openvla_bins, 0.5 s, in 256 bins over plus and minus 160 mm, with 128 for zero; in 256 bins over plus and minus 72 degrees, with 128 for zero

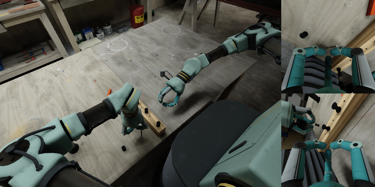R 101 48 681, -64 76 11, 46 26 85, 12, tips 0 -14 132, 12 7 133, -12 7 133. L -28 155 622, 6 61 79, -27 -76 60, 14, tips 0 15 132, 13 -7 133, -13 -7 133. Base. Camera 661, -5 -62 -78

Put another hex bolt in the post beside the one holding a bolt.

128 128 128 128 128 128 21 128 128 128 128 128 128 128 128 128 141 121 137 132 137 133 25 128 128 128 128 128 128 128 128 128 128 128 128
